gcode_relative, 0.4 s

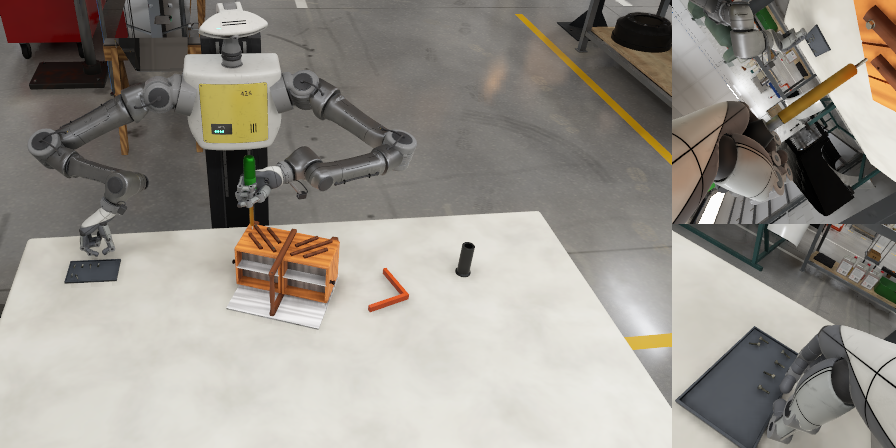R 469 -424 29, 20 10 -97, 10 -99 -9, 1, tips 18 38 122, 19 63 123, 7 47 80, -11 44 71. L 627 7 294, 89 -44 -10, 45 89 9, 0, tips 23 -65 115, 22 -42 71, 5 -40 72, -11 -38 65. Base. Camera 2077 -5 1333, -78 15 -60, 15 99 5

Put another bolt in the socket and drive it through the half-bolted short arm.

T1 G91 G1 X16.5 Y-6.0 Z-10.1 A0.0 B0.1 C-0.5 S0.4
T1 M100 (thumb) 0.0 1.1 -1.0
T1 M100 (index) 0.1 -0.9 -0.8
T1 M100 (middle) 0.3 -0.6 -3.0
T1 M100 (ring) 0.0 0.0 -3.1
T2 G91 G1 X10.9 Y-2.5 Z-2.7
T2 M100 (middle) 1.2 0.0 0.0
T2 M100 (ring) 1.2 -0.9 0.8
